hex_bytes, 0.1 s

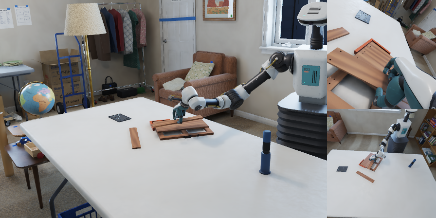R 52 634 1795, -12 99 -3, -31 -1 95, 25, tips 16 20 107, 17 74 107, 6 45 63, -10 43 56, -22 42 51. Base. Camera 692, -1 29 96, 100 4 0

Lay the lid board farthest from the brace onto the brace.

7FF809803800800800E678008008008008008008008008008008008008008008008568D37E5
